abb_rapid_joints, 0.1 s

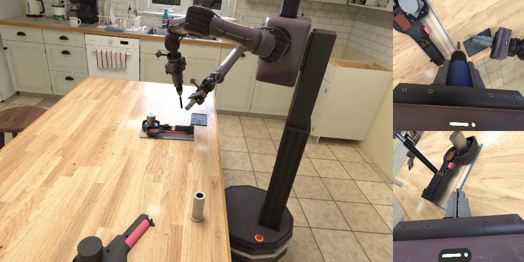R joints 66 40 -120 88 12 17 -85, 484 -4 87, 24 87 -44, 73 -46 -51, 2. L joints 107 35 -113 94 -67 26 -39, 500 113 267, -11 -25 -96, -16 -95 27, 32. Torso joints 792. Base. Camera -20 1324 725, 27 -83 -48, -93 -36 9
T_ROB_R: MoveAbsJ [66.0,40.1,-120.0,87.7,11.8,17.1,-84.6], vmax, fine, tool0;
T_ROB_R: g_MoveTo 1.9;
T_ROB_L: MoveAbsJ [107.4,35.2,-112.7,94.1,-66.6,25.8,-39.3], vmax, fine, tool0;
T_ROB_L: g_MoveTo 32.2;
Set_torso [792.3];
Set_base [0.0,0.0,0.0];

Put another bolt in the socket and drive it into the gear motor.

T_ROB_R: MoveAbsJ [61.4,36.9,-121.4,81.3,26.0,23.8,-101.0], vmax, fine, tool0;
T_ROB_R: g_MoveTo 0.0;
T_ROB_L: MoveAbsJ [107.5,35.2,-112.6,94.1,-66.6,25.9,-39.4], vmax, fine, tool0;
T_ROB_L: g_MoveTo 0.0;
Set_base [0.0,0.1,0.0];
